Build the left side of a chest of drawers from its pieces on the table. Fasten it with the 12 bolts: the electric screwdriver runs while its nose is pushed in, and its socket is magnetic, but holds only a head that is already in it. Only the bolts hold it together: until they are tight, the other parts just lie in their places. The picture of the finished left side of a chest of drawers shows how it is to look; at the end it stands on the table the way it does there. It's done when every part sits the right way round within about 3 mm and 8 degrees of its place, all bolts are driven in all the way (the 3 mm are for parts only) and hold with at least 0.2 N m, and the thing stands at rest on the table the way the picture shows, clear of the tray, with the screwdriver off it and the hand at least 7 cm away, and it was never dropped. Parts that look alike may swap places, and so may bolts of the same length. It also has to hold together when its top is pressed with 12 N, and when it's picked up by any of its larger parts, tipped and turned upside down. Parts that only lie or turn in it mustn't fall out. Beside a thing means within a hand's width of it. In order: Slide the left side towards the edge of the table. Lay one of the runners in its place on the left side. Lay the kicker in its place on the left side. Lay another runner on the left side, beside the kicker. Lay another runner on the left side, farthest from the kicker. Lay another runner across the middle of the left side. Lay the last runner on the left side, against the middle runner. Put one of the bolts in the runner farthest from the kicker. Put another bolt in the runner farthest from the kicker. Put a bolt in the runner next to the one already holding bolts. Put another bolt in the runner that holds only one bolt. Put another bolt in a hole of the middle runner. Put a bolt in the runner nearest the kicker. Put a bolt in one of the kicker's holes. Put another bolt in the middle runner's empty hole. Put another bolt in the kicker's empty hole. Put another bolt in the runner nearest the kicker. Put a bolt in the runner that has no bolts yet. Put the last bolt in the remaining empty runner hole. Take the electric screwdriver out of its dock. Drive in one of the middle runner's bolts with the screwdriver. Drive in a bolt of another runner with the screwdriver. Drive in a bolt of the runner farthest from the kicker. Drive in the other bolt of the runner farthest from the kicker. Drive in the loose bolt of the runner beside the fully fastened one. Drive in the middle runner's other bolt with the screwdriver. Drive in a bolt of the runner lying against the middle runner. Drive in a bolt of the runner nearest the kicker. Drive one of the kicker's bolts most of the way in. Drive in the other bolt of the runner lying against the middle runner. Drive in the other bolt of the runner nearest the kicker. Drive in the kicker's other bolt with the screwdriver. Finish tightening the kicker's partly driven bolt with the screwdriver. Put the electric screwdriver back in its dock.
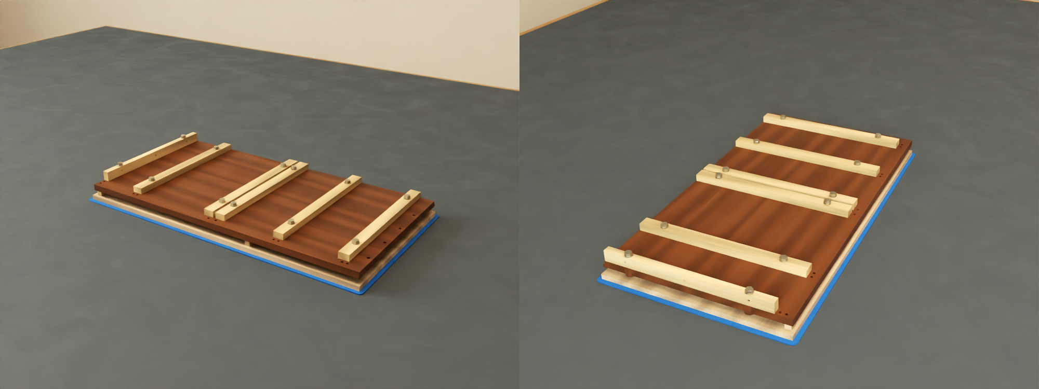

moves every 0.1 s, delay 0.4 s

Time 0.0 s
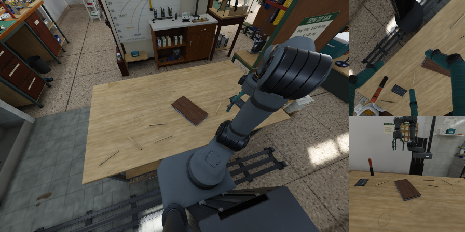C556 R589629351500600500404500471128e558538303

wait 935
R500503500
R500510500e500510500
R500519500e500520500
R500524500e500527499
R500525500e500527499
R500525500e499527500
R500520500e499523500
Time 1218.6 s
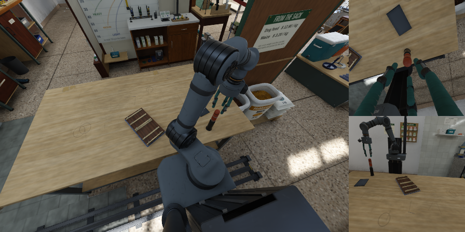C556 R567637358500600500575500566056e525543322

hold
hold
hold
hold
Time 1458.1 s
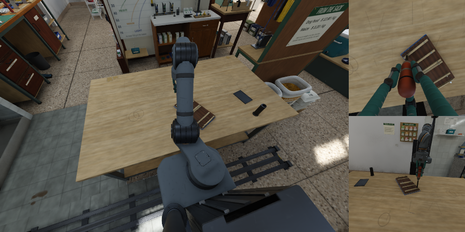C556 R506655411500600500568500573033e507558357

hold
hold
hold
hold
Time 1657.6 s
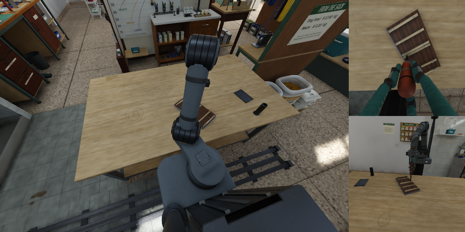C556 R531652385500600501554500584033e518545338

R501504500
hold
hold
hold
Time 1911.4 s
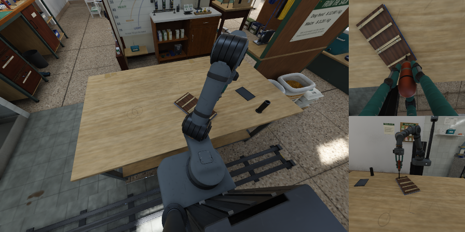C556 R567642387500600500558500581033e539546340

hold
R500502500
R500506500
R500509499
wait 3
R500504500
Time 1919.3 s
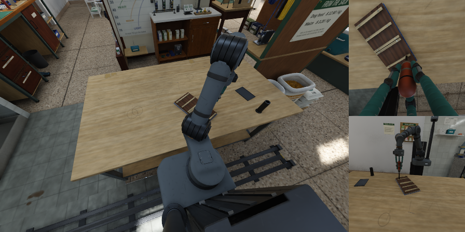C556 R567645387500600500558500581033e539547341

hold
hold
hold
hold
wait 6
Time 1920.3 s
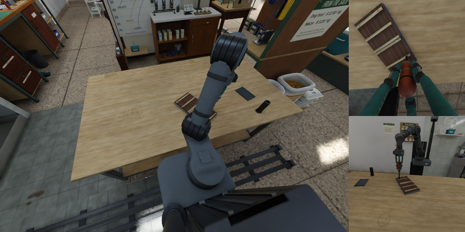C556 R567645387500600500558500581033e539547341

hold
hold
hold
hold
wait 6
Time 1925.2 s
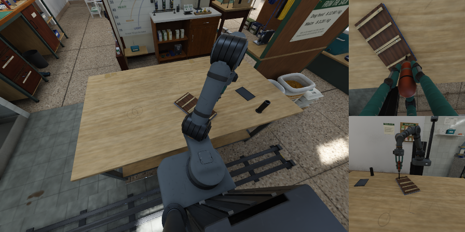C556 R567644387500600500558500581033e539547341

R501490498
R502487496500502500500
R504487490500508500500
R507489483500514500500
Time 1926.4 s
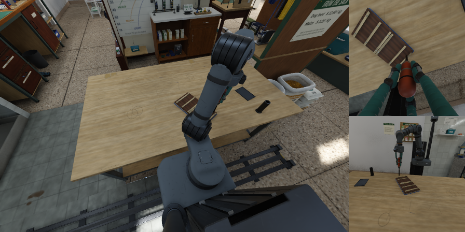C556 R572637376500600500581500559033e538543332

hold
hold
hold
hold
hold
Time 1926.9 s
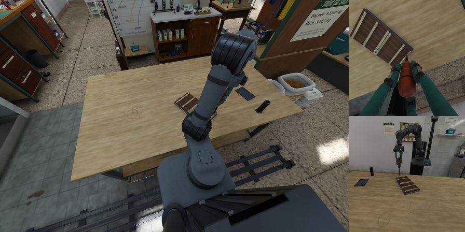C556 R572637376500600500582500558033e538543332

hold
hold
hold
hold
hold
hold
hold
hold
hold
hold
hold
hold
hold
hold
hold
R500499500
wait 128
R501500500
R502501501
R504503502
R504506502
R503506501
R501505500
hold
R500500500
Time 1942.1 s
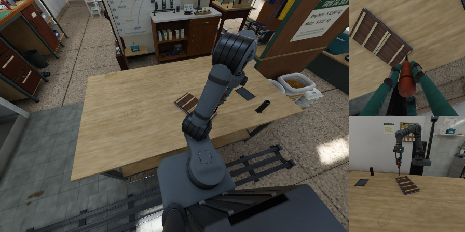C556 R573639376500600500581500558033e539543333

hold
hold
hold
hold
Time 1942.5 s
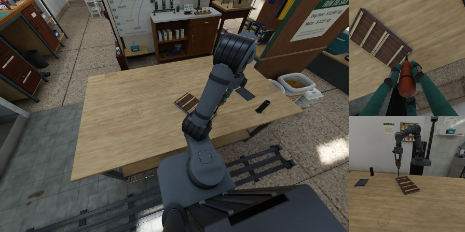C556 R574640377500600500582500558033e540544334

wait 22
R500500500
R500501500
R500502499
hold
R499499500
hold
hold
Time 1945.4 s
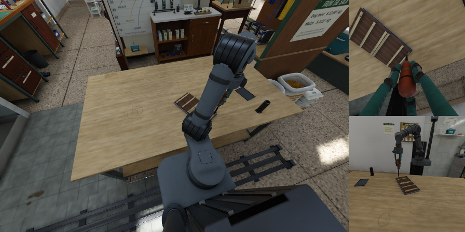C556 R574641377500600500582500558033e540544334

hold
hold
hold
hold
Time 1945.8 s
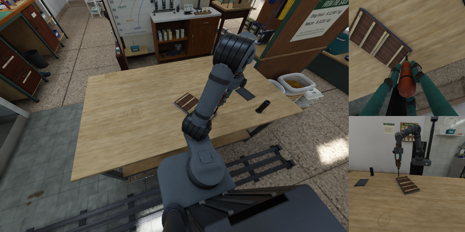C556 R574641377500600500582500558033e540544334

hold
hold
hold
hold
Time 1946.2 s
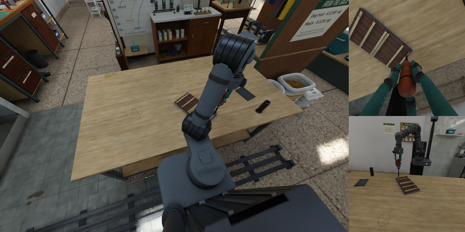C556 R574641377500600500582500558033e540544334

hold
hold
hold
hold
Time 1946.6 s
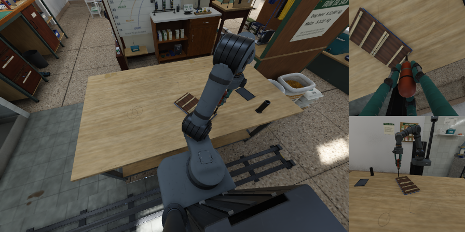C556 R574641377500600500582500558033e540544334

hold
hold
hold
hold
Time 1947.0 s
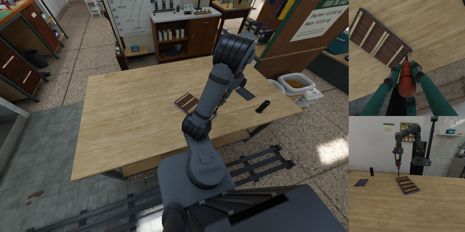C556 R574641377500600500582500558033e540544334

hold
hold
hold
hold
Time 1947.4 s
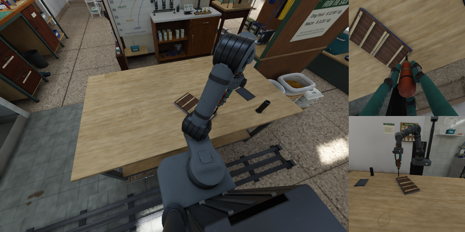C556 R574641377500600500582500558033e540544334

hold
hold
hold
hold
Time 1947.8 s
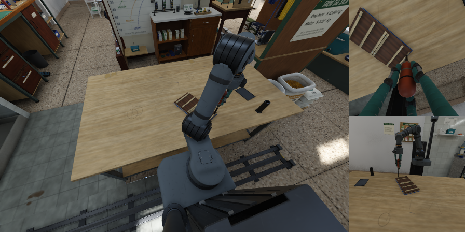C556 R574641377500600500582500558033e540544334

hold
R501499500
hold
R501500501
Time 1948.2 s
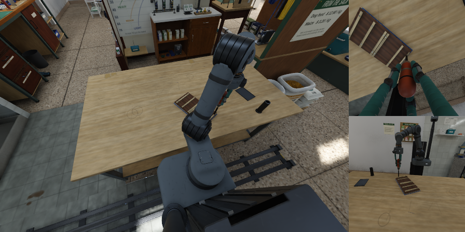C556 R574641377500600500582500558033e540544334

hold
R501500501
hold
hold
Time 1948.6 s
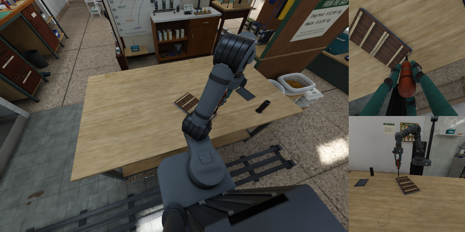C556 R574641377500600500582500558033e540544334

hold
hold
hold
hold
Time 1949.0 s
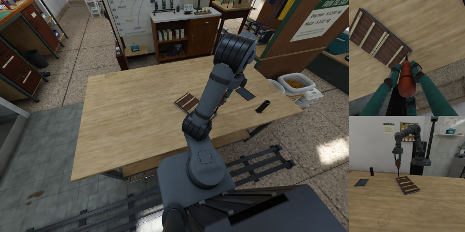C556 R574641377500600500582500558033e540544335

hold
hold
hold
hold
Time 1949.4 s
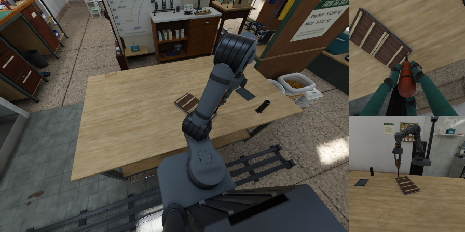C556 R574641377500600500582500558033e540544335

hold
hold
hold
hold
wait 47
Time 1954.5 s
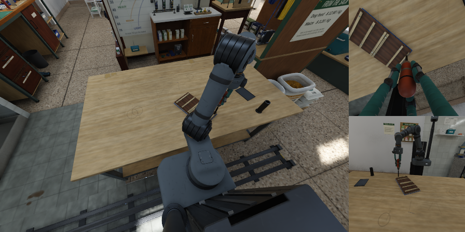C556 R574641377500600500582500558033e540544335

hold
hold
hold
hold
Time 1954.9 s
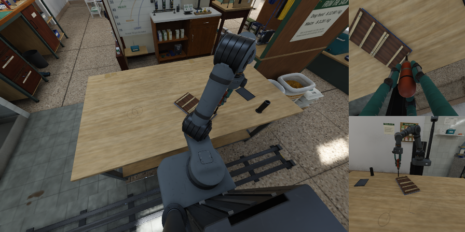C556 R574641377500600500582500558033e540544335

hold
hold
hold
hold
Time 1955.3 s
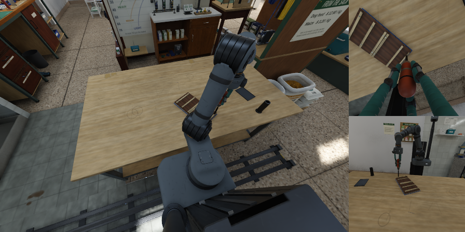C556 R574641377500600500582500558033e540544335

hold
hold
hold
hold
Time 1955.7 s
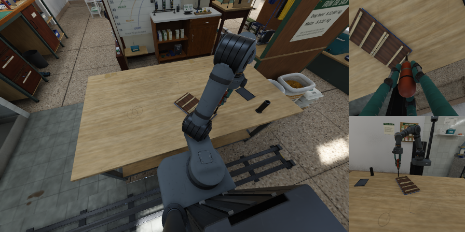C556 R574641377500600500582500558033e540544335

hold
hold
hold
hold
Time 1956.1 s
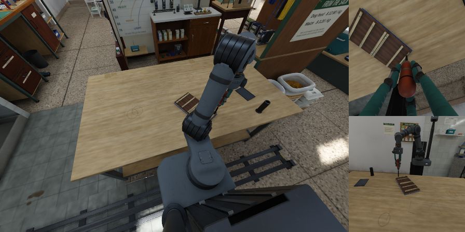C556 R574641377500600500582500558033e540544335

hold
hold
hold
R500499500
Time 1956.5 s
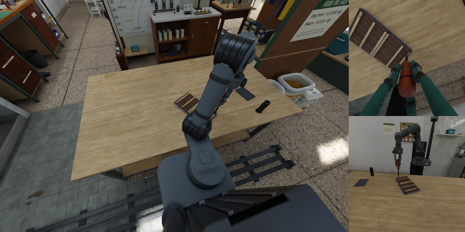C556 R574641377500600500582500558033e540544335

hold
hold
R500498500
hold
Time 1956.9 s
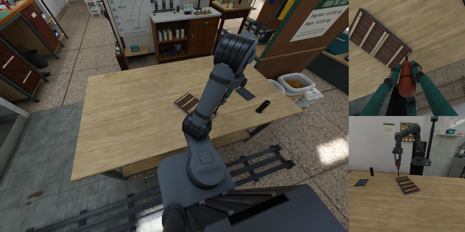C556 R574641377500600500582500558033e540544335

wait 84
R501499500
hold
hold
hold
hold
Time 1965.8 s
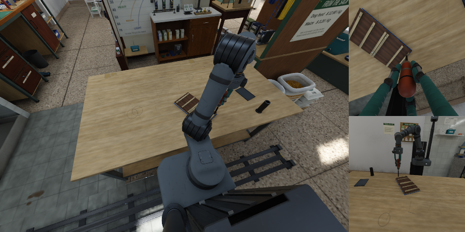C556 R574641377500600500582500558033e540544335

hold
hold
hold
hold
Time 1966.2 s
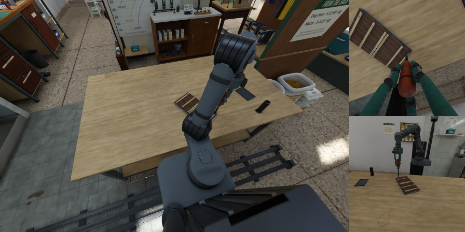C556 R575641377500600500582500558033e541544335

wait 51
R499498500
hold
hold
hold
hold
hold
hold
hold
hold
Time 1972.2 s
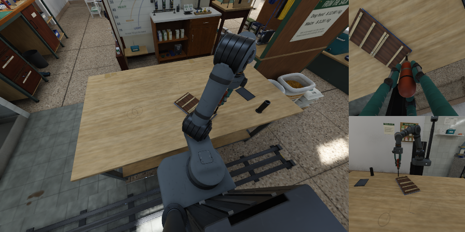C556 R574641377500600500582500558033e540544335

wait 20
R501499499
hold
hold
hold
hold
hold
hold
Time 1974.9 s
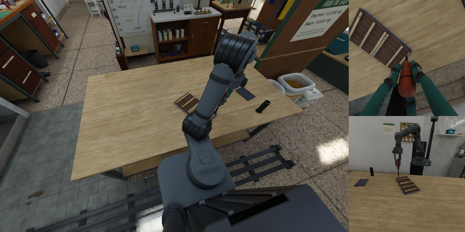C556 R575641377500600500582500558033e540544335

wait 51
R499500499
R499501499e498504498
R500501500
hold
hold
hold
hold
hold
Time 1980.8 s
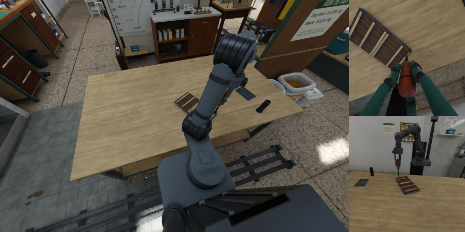C556 R575640377500600500582500558033e540544335

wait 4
R500501500
R500503500
R500505500
R500505500
hold
hold
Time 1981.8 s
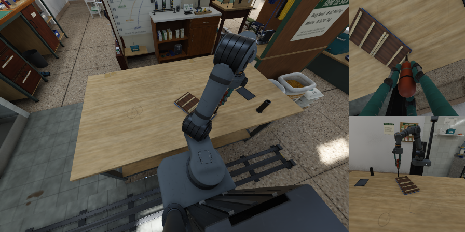C556 R575640377500600500582500558033e540544335

hold
R500504500
hold
hold
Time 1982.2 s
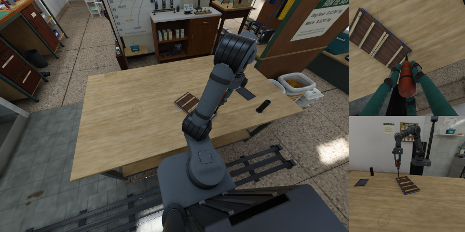C556 R575641377500600500582500558033e540544335

hold
hold
R500504500
hold
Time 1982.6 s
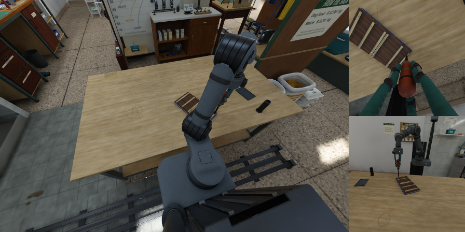C556 R575641377500600500582500558033e541544335

hold
hold
hold
hold
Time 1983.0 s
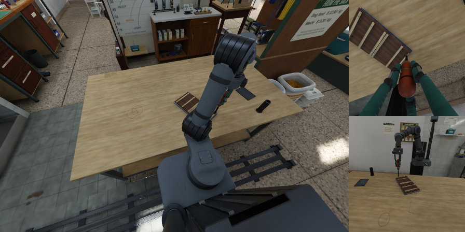C556 R575641377500600500582500558033e541544335

hold
hold
hold
hold
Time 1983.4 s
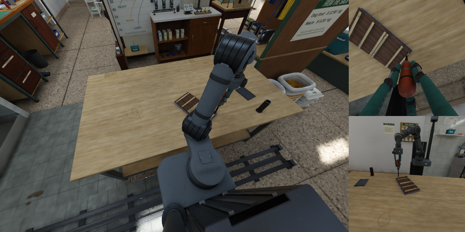C556 R575641377500600500582500558033e541544335

hold
hold
hold
hold
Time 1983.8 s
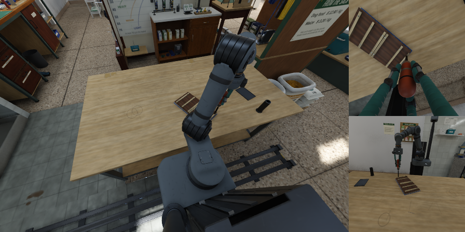C556 R575641377500600500582500558033e541544335

hold
hold
hold
hold
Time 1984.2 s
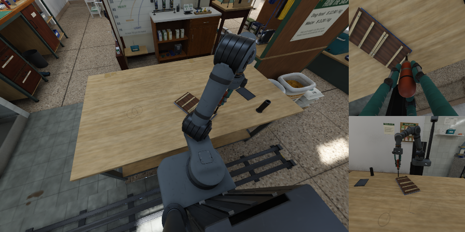C556 R575641377500600500582500558033e541544335

hold
hold
hold
hold
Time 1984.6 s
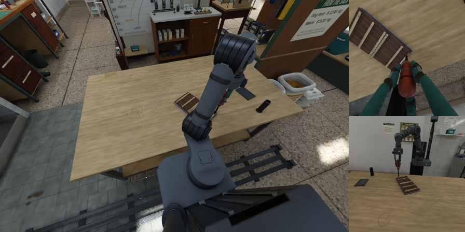C556 R575641377500600500582500558033e541544335

hold
hold
hold
hold
